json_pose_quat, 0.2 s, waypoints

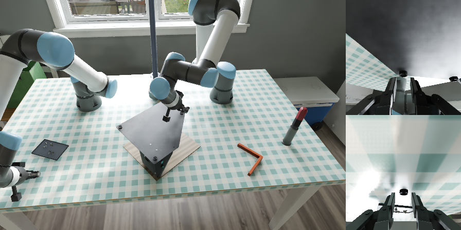R 571 -571 787, -58 -1 -81, 1 -100 1, 33. L 354 115 934, -46 38 -81, -64 -77 0, 28. Camera 1165 -8 1638, -74 7 -67, 9 100 1
{"right": {"position": [0.571, -0.571, 0.787], "rotation": [0.004, 0.952, 0.002, -0.305], "gripper": 0.033}, "left": {"position": [0.354, 0.115, 0.934], "rotation": [0.106, -0.893, 0.324, 0.293], "gripper": 0.028}}

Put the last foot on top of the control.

{"right": {"position": [0.571, -0.571, 0.788], "rotation": [0.003, 0.953, 0.004, -0.304], "gripper": 0.012}, "left": {"position": [0.354, 0.115, 0.933]}}
